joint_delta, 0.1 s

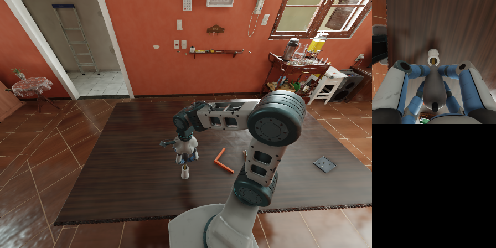R joints 46 -88 2 124 0 54 83, 399 81 203, 1 1 -100, 75 -66 0, 28, tips 0 -24 156, 24 0 157, 0 23 157, -23 0 157. Torso joints 591. Base. Head -11 44. Camera 21 148 807, 70 -13 -70, -19 -98 0

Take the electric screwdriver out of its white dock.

R500517461466506576478485t500528484i457503469m499459470r541503470
